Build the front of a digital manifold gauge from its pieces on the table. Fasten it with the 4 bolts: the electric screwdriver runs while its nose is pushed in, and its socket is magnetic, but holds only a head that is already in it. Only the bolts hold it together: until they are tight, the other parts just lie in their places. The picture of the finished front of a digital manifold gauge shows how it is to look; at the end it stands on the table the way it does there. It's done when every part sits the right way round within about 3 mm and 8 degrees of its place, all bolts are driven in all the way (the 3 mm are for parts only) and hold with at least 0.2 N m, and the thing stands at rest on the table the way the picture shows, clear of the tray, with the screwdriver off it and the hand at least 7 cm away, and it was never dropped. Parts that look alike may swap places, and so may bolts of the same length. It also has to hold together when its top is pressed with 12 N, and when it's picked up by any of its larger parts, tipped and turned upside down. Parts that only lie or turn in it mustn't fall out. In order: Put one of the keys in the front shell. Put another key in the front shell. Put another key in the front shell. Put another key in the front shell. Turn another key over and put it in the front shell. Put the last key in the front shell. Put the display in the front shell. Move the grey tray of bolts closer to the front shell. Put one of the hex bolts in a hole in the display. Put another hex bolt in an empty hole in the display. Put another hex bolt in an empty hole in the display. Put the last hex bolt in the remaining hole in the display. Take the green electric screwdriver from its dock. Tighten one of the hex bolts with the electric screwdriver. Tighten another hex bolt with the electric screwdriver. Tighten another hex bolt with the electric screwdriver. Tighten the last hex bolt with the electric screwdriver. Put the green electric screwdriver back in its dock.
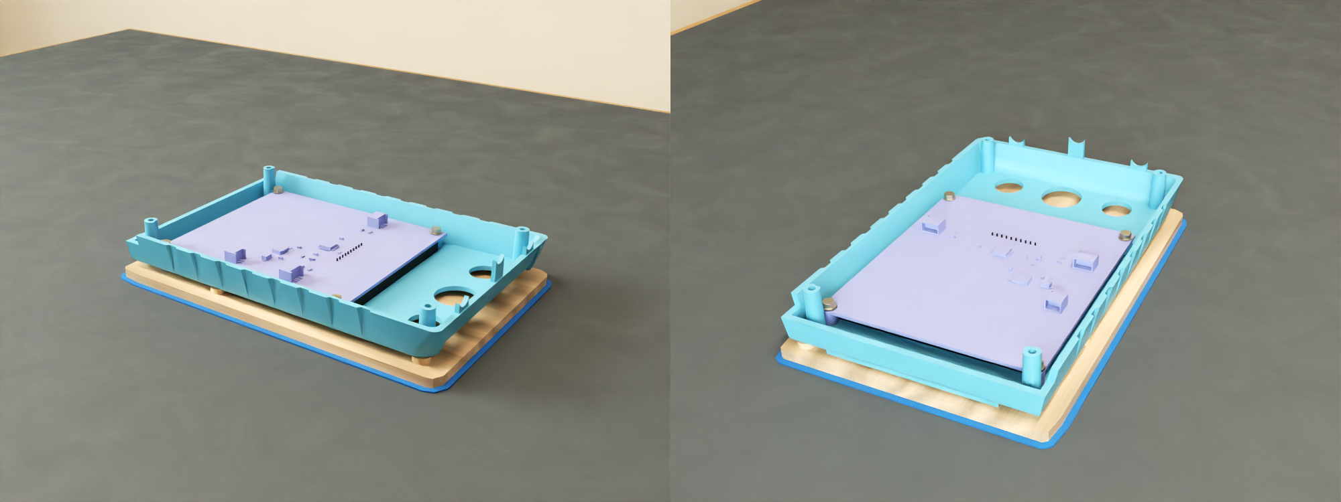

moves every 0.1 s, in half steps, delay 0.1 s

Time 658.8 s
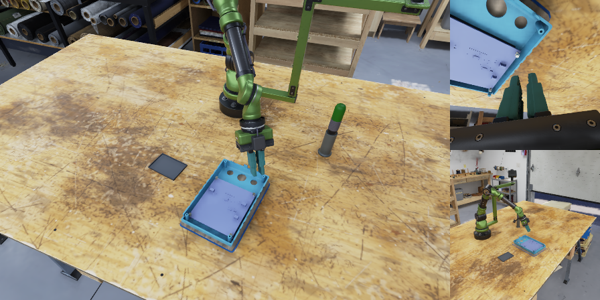C545 R521652372513591460596499529012e496558457

R552466534516454509540
R552476537516452509540
R553480539516450512540e498506489
R553480539516452512540
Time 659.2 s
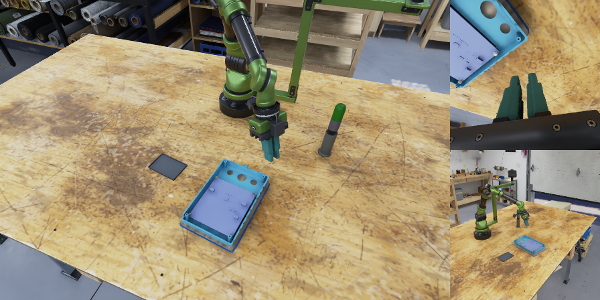C545 R532645380517596476580500560012e496557459

R553478539515452514540
R553478539513452515535
R554478537509452516500
R557478537509452516500
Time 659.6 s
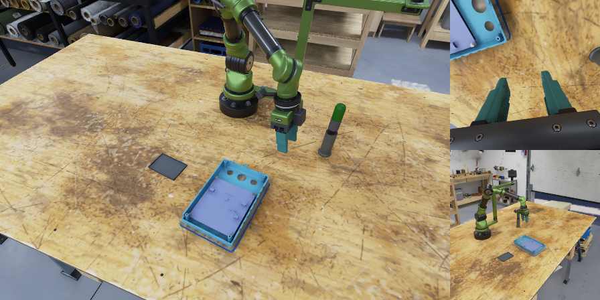C545 R543640388512599492554500584054e498558457

R557476537507452517500
R556476539506452519500
R554476537504452520500
R554476537503452519500
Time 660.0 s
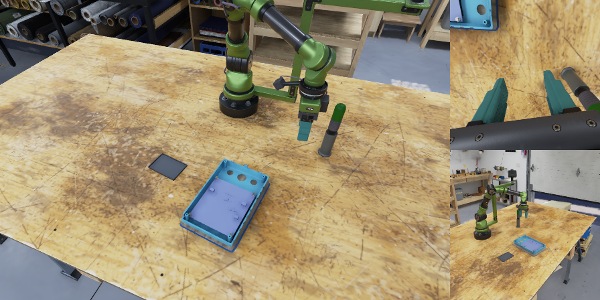C545 R555635396500600499521501598054e504559454

R556474539500452518500
R556476539499452520500
R554478537499452520500
R554478537497452518500
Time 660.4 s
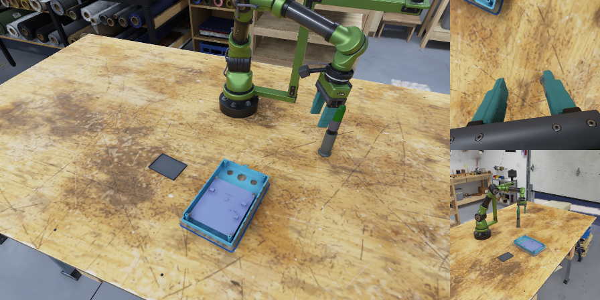C545 R568629405485599496481501598054e514560452

R554478537495452518500
R553478539492454518500
R552480537491454516500
R543484531494460514500
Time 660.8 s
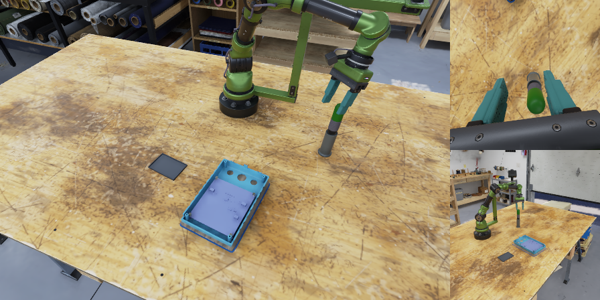C545 R578625412476596486452501588054e521560453

R529494520495472510500
R515502511497486505500
hold
hold
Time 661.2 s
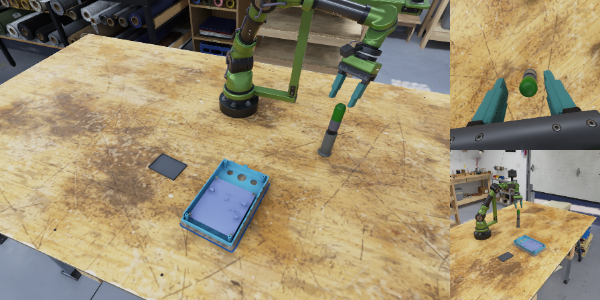C545 R584624416473594478437500578054e526560454

hold
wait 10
R500502500
R500510500
R500524500
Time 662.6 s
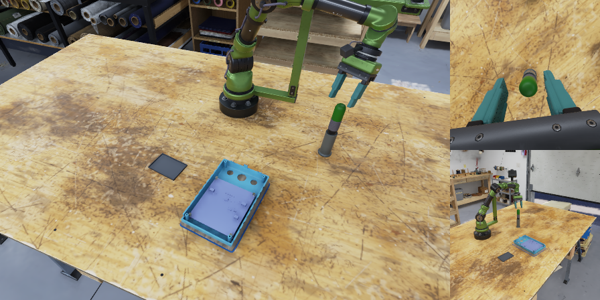C545 R584624416473594478437500578054e526560454

R500542500e497510481
R500554500
R500562500
R499564501
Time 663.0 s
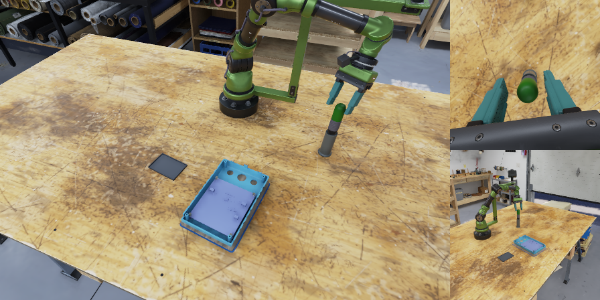C545 R584632416473594478437500578054e526562451

R499560501
R500550500
R500534500
R500520500
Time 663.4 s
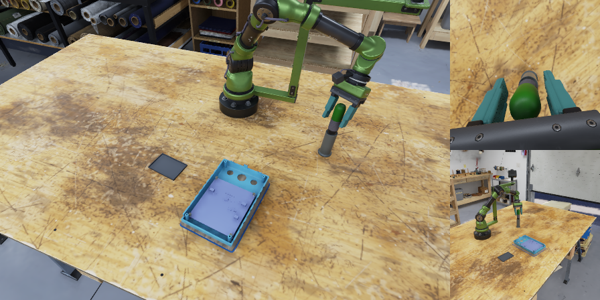C545 R584645416473594478438500578054e528566446

R500508500
hold
hold
R500498500500498500460
R500500500500498500460
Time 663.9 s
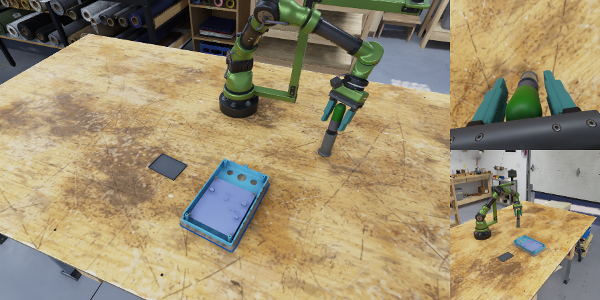C545 R584647416473594478437500578054e528566446

R500500500500500500460
hold
R500500500500500500460
R500500500500500500490
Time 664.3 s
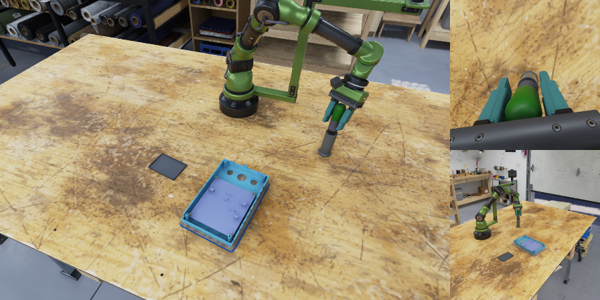C545 R584647416473594478437500578037e528566446

R500500500500500500490
R500500500500500500490
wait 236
R501492501
R501482501
R501464501
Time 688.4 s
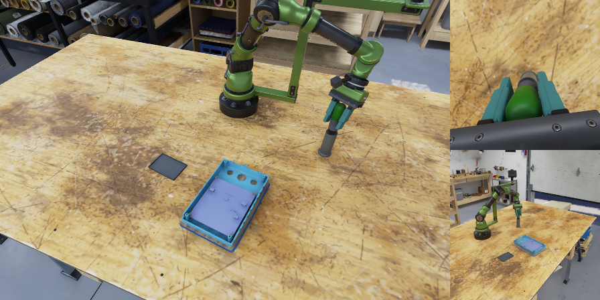C545 R584646416473594478437500578037e528566446

R501446501
R500432500e489484521
R499424501
R499424501
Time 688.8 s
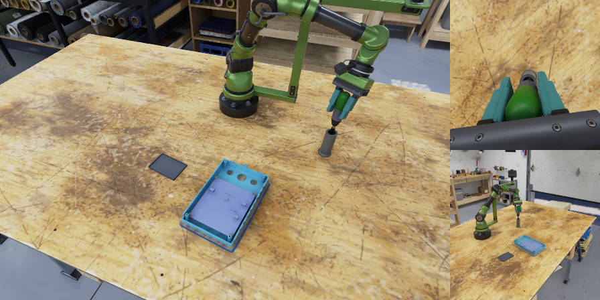C545 R584634417473594478437500578037e527563450

R497426500
R480446483
R457470466
R442492453
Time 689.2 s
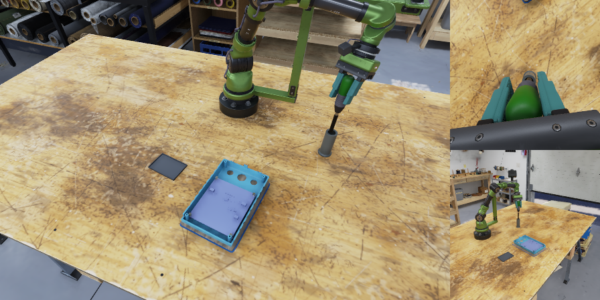C545 R581621414473594478437500578037e525559455

R435502448
R430506445
R428504443e463496501
R428504443
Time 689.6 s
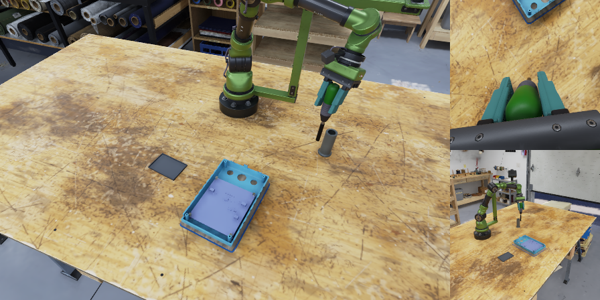C545 R566622403473594478437500578037e518557457

R427504445
R428502446
R428502446
R428502446
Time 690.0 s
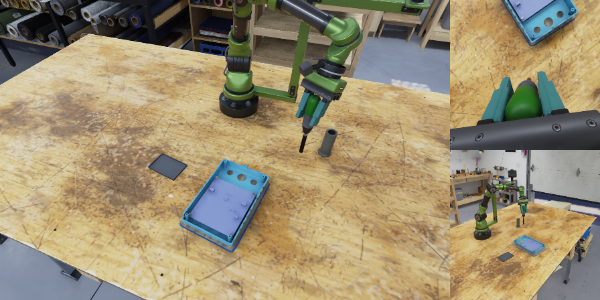C545 R551623391473594478437500578037e511557457

R427500447
R427502447
R428504446
R427504445
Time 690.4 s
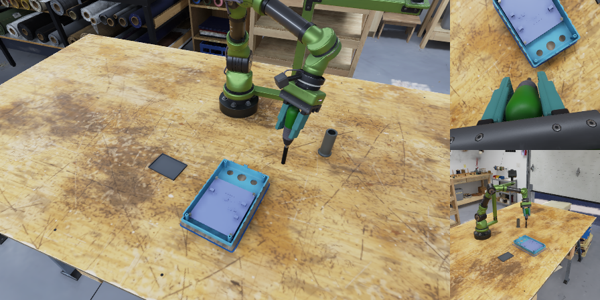C545 R533624379473594478437500578037e505559454

R428504446
R431510449
R438520454e471522470
R454534466
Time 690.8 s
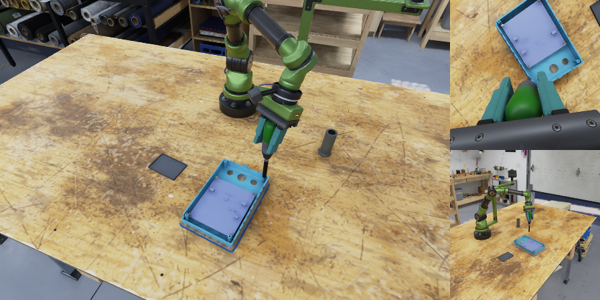C545 R520626369473594478437500578037e501561451

R473544481
R489538494
R496526498
hold
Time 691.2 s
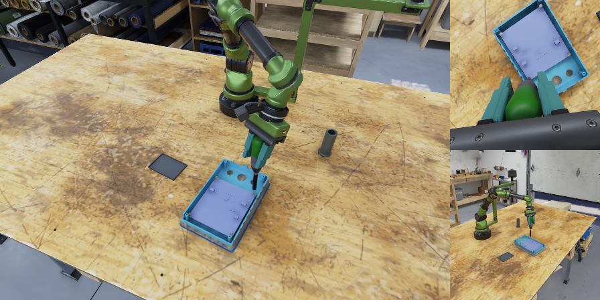C545 R515635365473594478437500578037e497565446

R501502501
hold
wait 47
R501500499
R500502497
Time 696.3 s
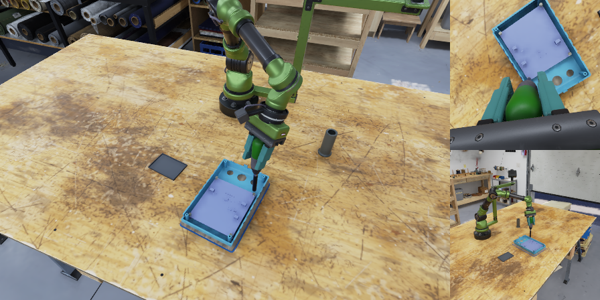C545 R515635365473594478437500578037e497565446

R501506499
R501508499
R500510500
R499508501
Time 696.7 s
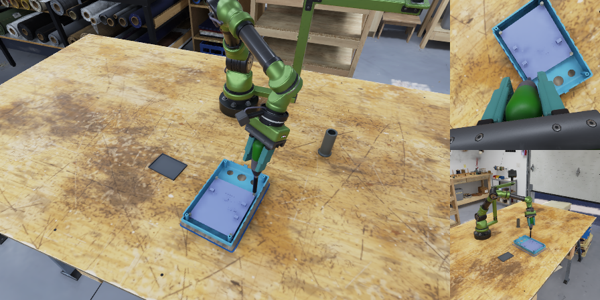C545 R515637365473594478437500578037e497565445

R499508501
R500508500
R500510500
R501508501
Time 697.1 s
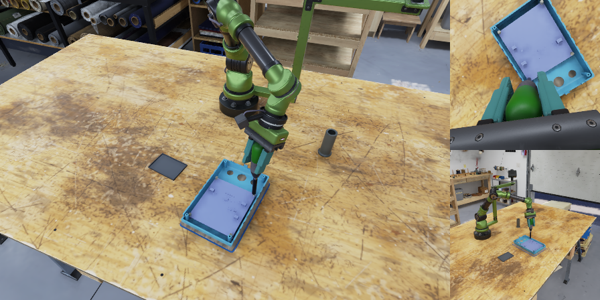C545 R515639365473594478437500578037e496566445

R501508501
R500506500
R500508500
hold
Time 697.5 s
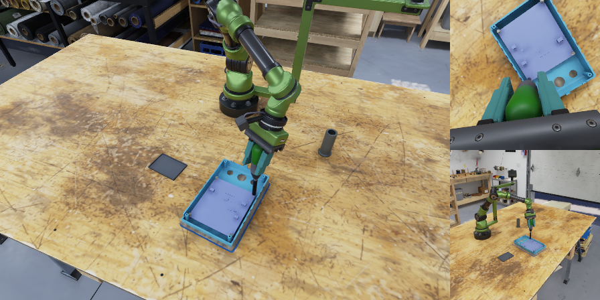C545 R515640365473594478437500578037e496566444

R500508500
hold
R500508500
hold
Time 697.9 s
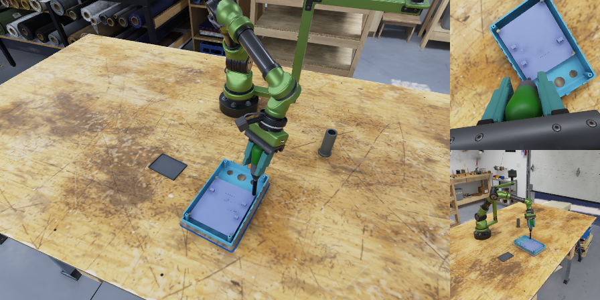C545 R515641365473594478437500578037e496566444

R500508500
hold
R499508501
R499508501
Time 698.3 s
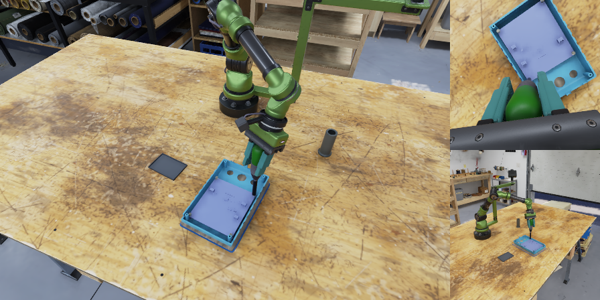C545 R515641365473594478437500578037e496566444

R500508500
hold
R500508500
hold
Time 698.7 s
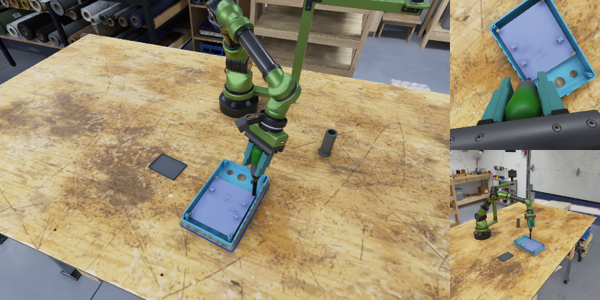C545 R515641365473594478437500578037e496566444

R501508501
R501510501
hold
R500510500
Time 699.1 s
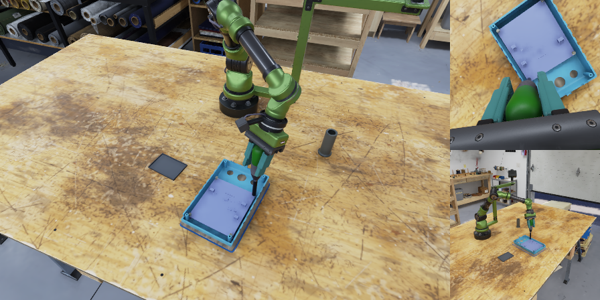C545 R515641365473594478437500578037e496566444

hold
hold
R500510500
hold
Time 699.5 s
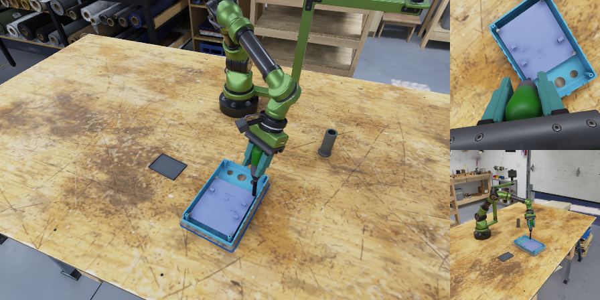C545 R515642365473594478437500578037e496566444

hold
hold
R500510500
hold
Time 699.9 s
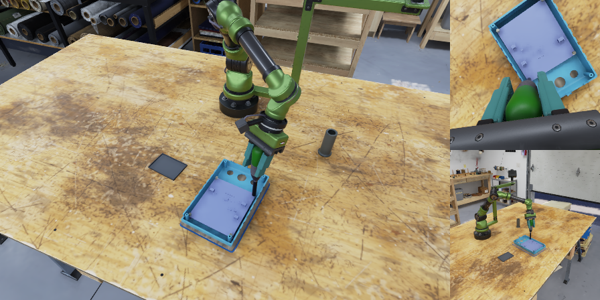C545 R515642365473594478437500578037e496566444

hold
R500510500
hold
R500510500
